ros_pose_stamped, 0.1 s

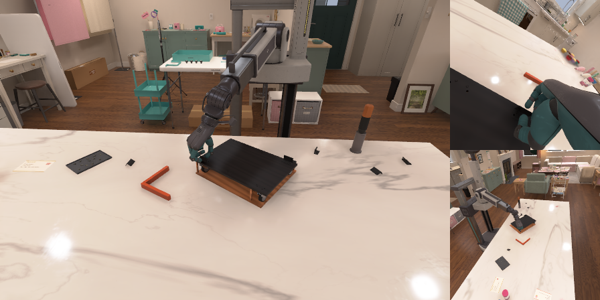R 690 -258 67, -7 6 -100, 71 -69 -9, 2, tips 17 32 104, 18 63 105, 6 36 86, -9 31 78, -18 32 70. Base. Camera 1442 -110 573, -85 -8 -52, -8 100 -1
pose: {position: {x: 0.6897, y: -0.2582, z: 0.0674}, orientation: {x: -0.920, y: -0.389, z: 0.020, w: 0.040}}
gripper: {position: 0.0018}
thumb: {thumb_x: 0.0174, thumb_y: 0.0324, thumb_z: 0.1042}
index: {index_x: 0.0182, index_y: 0.0625, index_z: 0.1050}
middle: {middle_x: 0.0060, middle_y: 0.0359, middle_z: 0.0864}
ring: {ring_x: -0.0089, ring_y: 0.0309, ring_z: 0.0777}
little: {little_x: -0.0181, little_y: 0.0324, little_z: 0.0701}
base: {forward: 0.0000, left: 0.0000, turn_left: 0.000}

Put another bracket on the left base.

pose: {position: {x: 0.6892, y: -0.2580, z: 0.0745}, orientation: {x: -0.920, y: -0.389, z: 0.020, w: 0.040}}
gripper: {position: 0.0011}
thumb: {thumb_x: 0.0171, thumb_y: 0.0327, thumb_z: 0.1045}
index: {index_x: 0.0178, index_y: 0.0632, index_z: 0.1049}
middle: {middle_x: 0.0059, middle_y: 0.0358, middle_z: 0.0865}
ring: {ring_x: -0.0089, ring_y: 0.0310, ring_z: 0.0771}
little: {little_x: -0.0180, little_y: 0.0326, little_z: 0.0707}
base: {forward: 0.0000, left: -0.0001, turn_left: 0.000}
